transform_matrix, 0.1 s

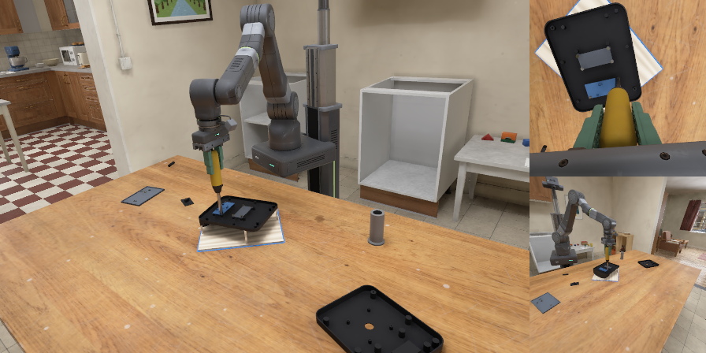R 543 340 224, 1 -1 -100, 91 42 0, 34. Base. Camera 930 1305 630, -46 -79 -40, -85 53 -8
matrix: -0.417 0.909 0.011 0.543 0.909 0.417 -0.012 0.340 -0.016 0.005 -1.000 0.224; gripper: 0.034
base: 0.000 0.000 0.000

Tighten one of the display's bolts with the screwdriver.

matrix: -0.433 0.902 0.010 0.543 0.901 0.433 -0.013 0.340 -0.016 0.004 -1.000 0.221; gripper: 0.000
